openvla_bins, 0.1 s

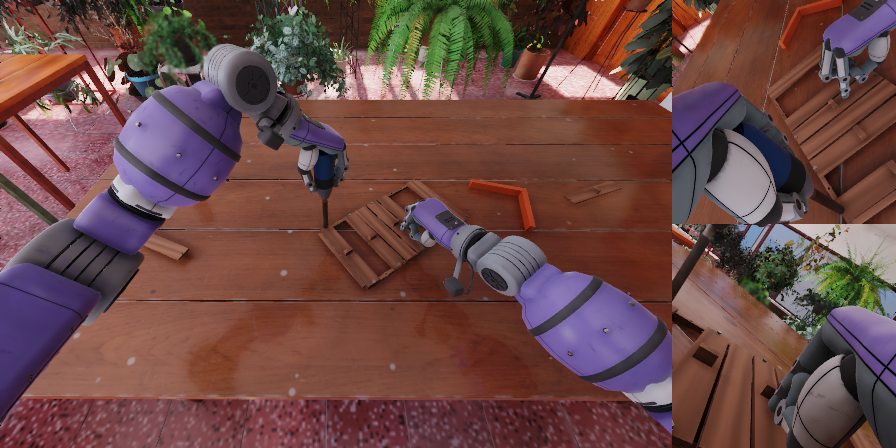R 153 8 583, -27 18 95, -42 -91 5, 0, tips 21 44 81, 18 47 124, 6 44 75, -10 40 66. L -24 -78 499, -3 65 76, -87 36 -34, 27, tips 16 -27 124, 22 -69 125, 4 -68 124, -12 -65 121. Base. Head 0 50. Camera 478, 0 -64 -77

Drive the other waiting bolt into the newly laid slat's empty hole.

128 128 128 128 128 128 0 128 128 128 128 128 128 128 128 128 128 128 128 128 128 128 128 128 128 33 128 128 128 128 128 128 128 128 128 128 128 128 128 128 128 128 128
